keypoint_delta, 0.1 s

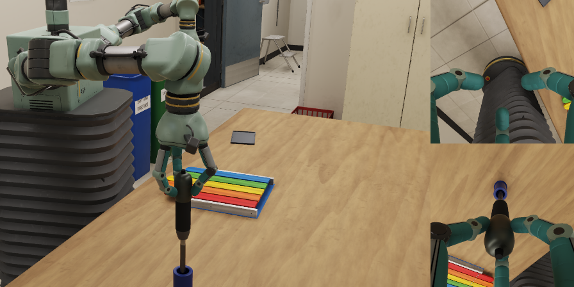R -53 388 836, -1 100 0, -96 -1 27, 28, tips 0 -25 144, 18 10 143, -18 10 143. L -97 371 1870, 0 100 0, 94 0 -34, 49, tips 0 33 134, 28 -16 134, -28 -16 134. Base. Camera 1421, 1 34 94, 100 -2 0

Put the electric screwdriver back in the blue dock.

R500520499485501505514501497t499516493i487491493m514488491 L500500500504500498495500501i501500500m500499500 B500500500
